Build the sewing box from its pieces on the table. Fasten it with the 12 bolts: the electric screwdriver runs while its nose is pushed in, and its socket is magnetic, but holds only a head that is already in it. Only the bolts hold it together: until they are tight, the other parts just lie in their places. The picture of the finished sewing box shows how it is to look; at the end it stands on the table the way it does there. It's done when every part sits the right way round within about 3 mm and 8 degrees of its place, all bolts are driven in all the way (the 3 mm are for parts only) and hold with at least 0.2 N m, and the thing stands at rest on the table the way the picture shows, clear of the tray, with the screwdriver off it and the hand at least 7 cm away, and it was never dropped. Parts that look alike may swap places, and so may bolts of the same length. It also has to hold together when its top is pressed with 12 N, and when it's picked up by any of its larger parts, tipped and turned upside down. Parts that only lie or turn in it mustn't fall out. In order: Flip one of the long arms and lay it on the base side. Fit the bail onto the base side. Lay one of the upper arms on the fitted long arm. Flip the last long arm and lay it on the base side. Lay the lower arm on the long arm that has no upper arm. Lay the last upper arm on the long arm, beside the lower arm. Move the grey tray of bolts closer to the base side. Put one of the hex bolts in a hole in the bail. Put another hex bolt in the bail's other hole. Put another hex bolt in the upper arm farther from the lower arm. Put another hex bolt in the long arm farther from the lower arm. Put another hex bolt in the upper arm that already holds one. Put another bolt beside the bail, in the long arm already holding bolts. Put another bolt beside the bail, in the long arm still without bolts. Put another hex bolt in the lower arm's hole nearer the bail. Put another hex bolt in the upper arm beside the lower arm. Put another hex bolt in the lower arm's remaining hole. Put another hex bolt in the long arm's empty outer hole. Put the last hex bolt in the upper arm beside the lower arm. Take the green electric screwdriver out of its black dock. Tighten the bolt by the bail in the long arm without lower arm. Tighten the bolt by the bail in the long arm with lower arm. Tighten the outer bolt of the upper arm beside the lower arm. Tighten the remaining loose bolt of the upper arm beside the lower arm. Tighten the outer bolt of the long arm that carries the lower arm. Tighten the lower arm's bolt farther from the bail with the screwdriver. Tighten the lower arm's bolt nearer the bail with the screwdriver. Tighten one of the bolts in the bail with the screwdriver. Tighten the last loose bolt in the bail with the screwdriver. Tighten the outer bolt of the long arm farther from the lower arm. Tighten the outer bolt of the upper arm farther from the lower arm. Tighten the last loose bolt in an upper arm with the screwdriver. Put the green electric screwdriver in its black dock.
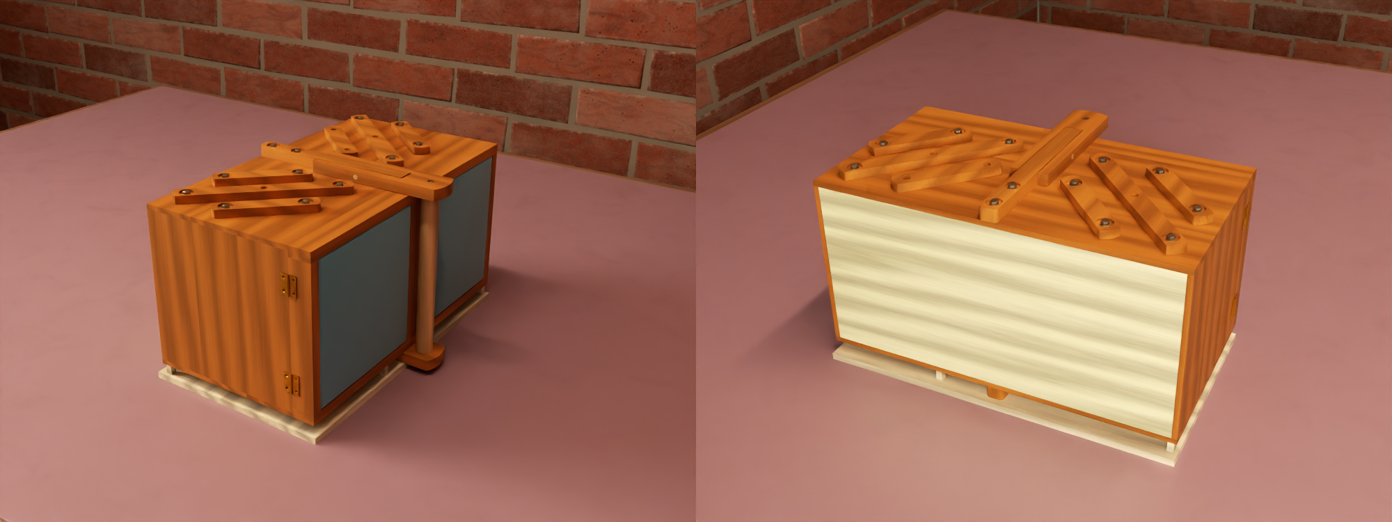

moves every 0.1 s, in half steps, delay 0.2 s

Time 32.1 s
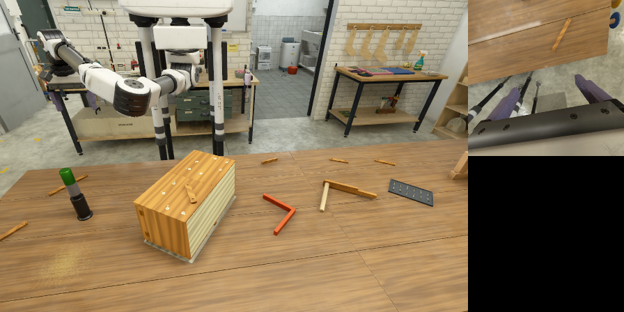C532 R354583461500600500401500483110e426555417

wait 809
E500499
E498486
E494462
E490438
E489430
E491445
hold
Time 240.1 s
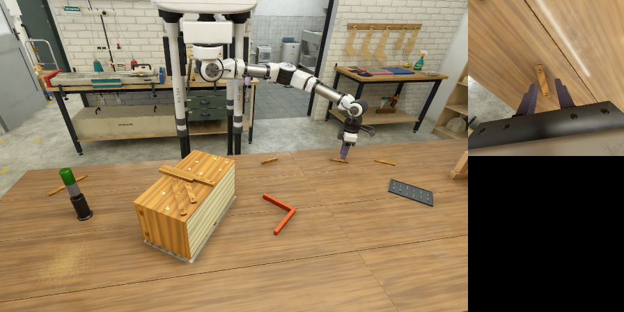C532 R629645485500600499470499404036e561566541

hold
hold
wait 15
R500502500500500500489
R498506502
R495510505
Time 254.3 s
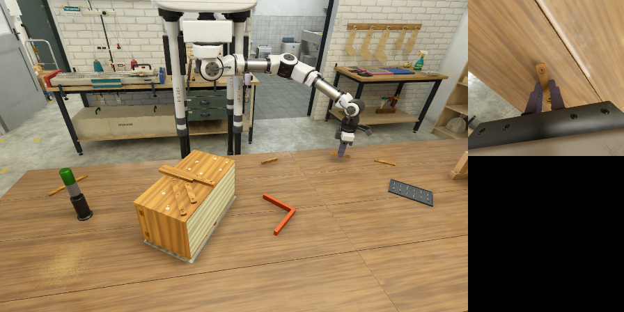C532 R627645487501600499471500404015e561556542

hold
R500500500
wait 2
B500502500
B500508500
B500518500
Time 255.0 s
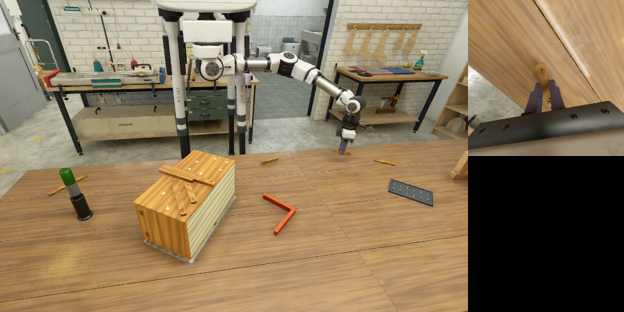C532 R627642487500600499471500404015e561555542

B500526500
B500528500
B500523500
B500513500
hold
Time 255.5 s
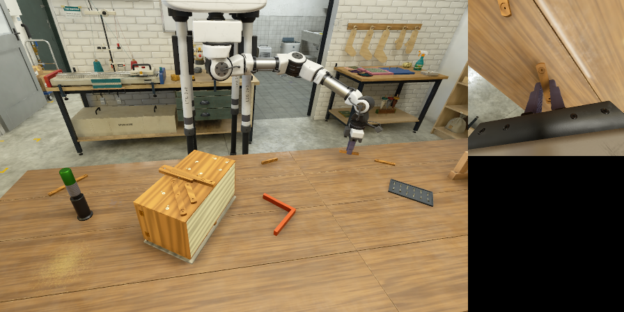C532 R639643489500600499471499404015e573555544

hold
hold
hold
hold
hold
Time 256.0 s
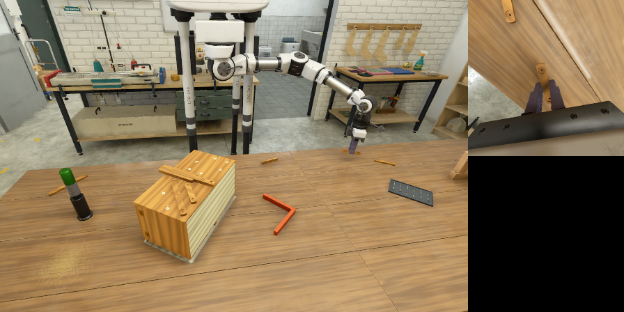C532 R640642489500600499471500404015e574555544

hold
hold
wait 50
Re501492496
Re502476488
Re503464482
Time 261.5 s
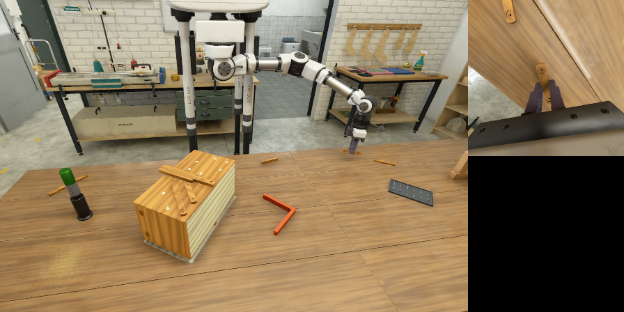C532 R640642489500600499471499404015e574555544

Re501464478
Re501468480
hold
hold
hold
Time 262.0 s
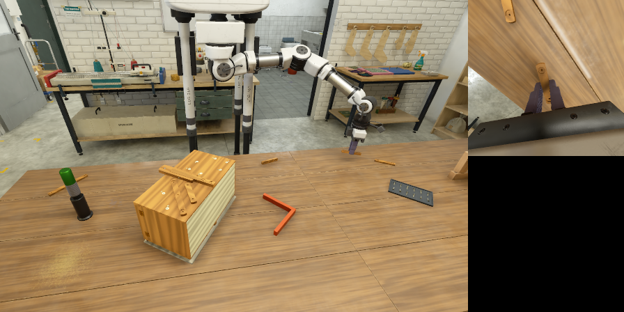C532 R640642489501600499471500404015e574546539

hold
hold
hold
hold
hold
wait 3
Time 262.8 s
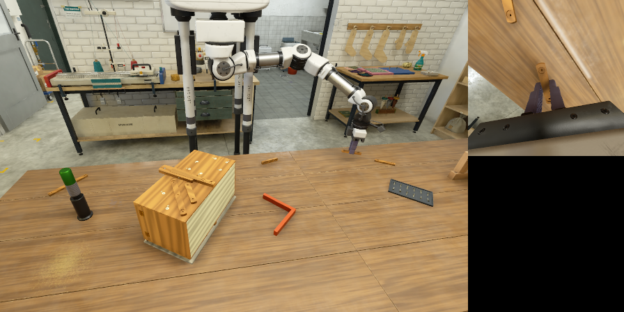C532 R640642489500600499471500404015e574547540

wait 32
B500502500
B500508500
B499518500
B499525500
B499527500
B499523500
B499515500
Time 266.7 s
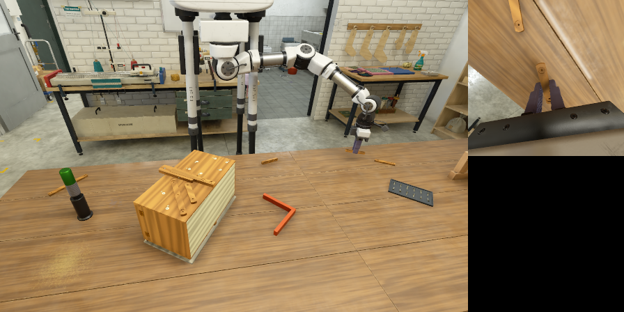C532 R646642491501600499471500404015e581547541

hold
hold
hold
hold
hold
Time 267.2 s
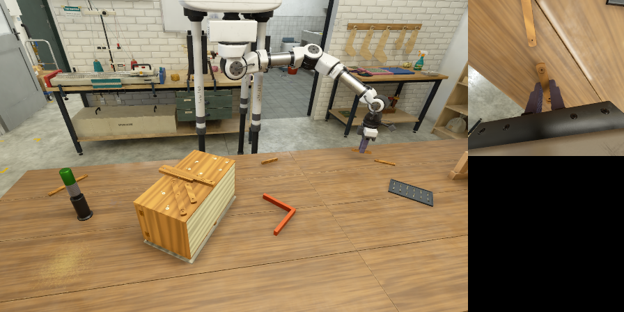C532 R653642492500600499471500404015e587547542

hold
hold
hold
hold
hold
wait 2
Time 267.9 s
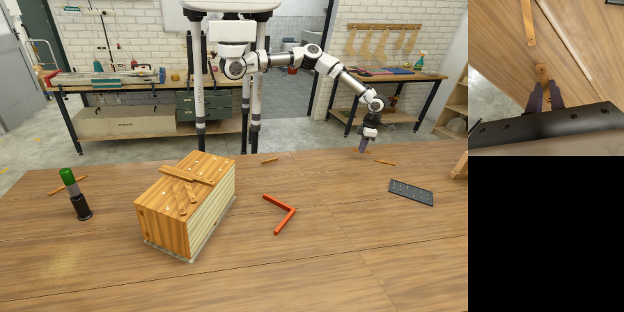C532 R653642492500600499471500404015e587547542

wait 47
Re500522514
Re498540524
Re496548526
Re497550522
Re495550517
Re494548513
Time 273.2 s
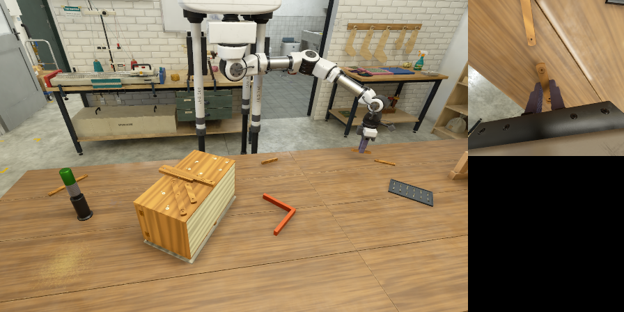C532 R653642492500600499471500404015e586556547

hold
hold
hold
hold
hold
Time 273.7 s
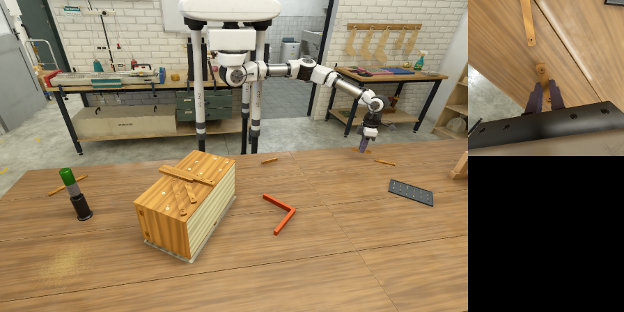C532 R653642492500600499471500404015e586562549

hold
hold
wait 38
R496490499500508500500
R488478498500518500500
R477458494500534500500
